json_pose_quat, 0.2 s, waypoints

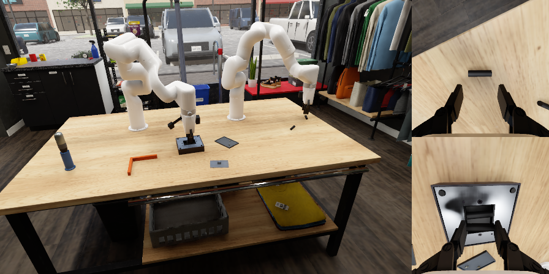R 401 -26 68, -16 -1 -99, -99 -4 16, 48. L 181 764 65, -1 0 -100, 92 -38 0, 60. Camera 1522 -112 629, -88 14 -45, 17 98 -4
{"right": {"position": [0.401, -0.026, 0.068], "rotation": [0.057, 0.720, -0.689, -0.055], "gripper": 0.048}, "left": {"position": [0.181, 0.764, 0.065], "rotation": [0.000, 0.832, 0.555, -0.003], "gripper": 0.060}}

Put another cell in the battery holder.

{"right": {"position": [0.401, -0.024, 0.062], "gripper": 0.044}, "left": {"position": [0.180, 0.764, 0.065], "gripper": 0.059}}
